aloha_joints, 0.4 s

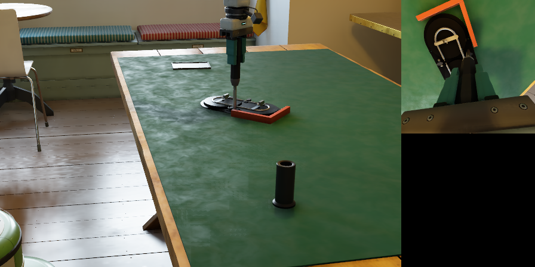R joints -67 71 113 111 116 77 2, 774 117 168, 0 -1 -100, -80 -60 0, 28. Torso joints 574. Base. Camera 331 -1610 578, 18 92 -34, 98 -19 0
[-1.164, 1.244, 1.966, 1.942, 2.027, 1.335, 0.030, 0.29, 0.574, 0.000, 0.000, 0.000]

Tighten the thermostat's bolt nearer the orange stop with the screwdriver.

[-1.164, 1.238, 1.974, 1.935, 2.033, 1.328, 0.032, 0.00, 0.574, 0.000, 0.000, 0.000]
